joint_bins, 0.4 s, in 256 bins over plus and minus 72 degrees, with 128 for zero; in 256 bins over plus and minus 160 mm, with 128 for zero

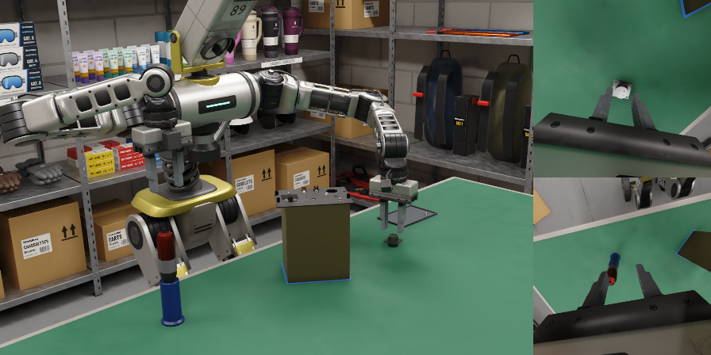R joints 117 75 -94 124 -72 104 -129, 329 -301 1033, 0 0 -100, 0 100 0, 48. L joints 72 51 -83 94 -102 83 -34, 466 261 816, 0 0 -100, -98 -22 0, 33. Torso joints 370. Base. Camera 1397 -947 1420, -73 62 -30, 66 75 -4

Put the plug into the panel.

128 128 128 128 128 128 128 112 128 128 128 127 128 127 128 76 128 128 128 128
